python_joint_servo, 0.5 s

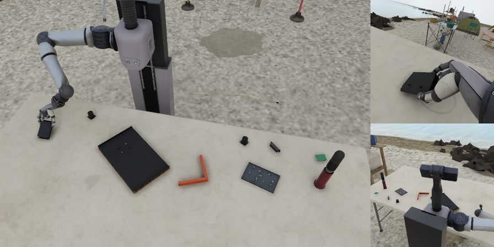R joints 102 77 50 122 26 80 -15, 467 -357 47, 59 0 -81, -1 -100 0, 37, tips 12 5 105, 13 71 105, 5 38 53, -9 36 47. Torso joints 703. Base. Camera 1229 541 1125, -64 -15 -76, -22 98 -1
arm.servo_j([1.782, 1.352, 0.864, 2.123, 0.449, 1.390, -0.253])
arm.gripper.move(0.037)
arm.move_thumb(0.012, 0.005, 0.105)
arm.move_index(0.013, 0.071, 0.105)
arm.move_middle(0.005, 0.038, 0.053)
arm.move_ring(-0.009, 0.036, 0.047)
torso.move(0.703)
base.move(0.000, 0.000, 0.000)

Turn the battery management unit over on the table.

arm.servo_j([1.787, 1.225, 0.861, 1.982, 0.768, 1.425, -0.486])
arm.gripper.move(0.022)
arm.move_thumb(0.012, 0.022, 0.104)
arm.move_index(0.014, 0.055, 0.104)
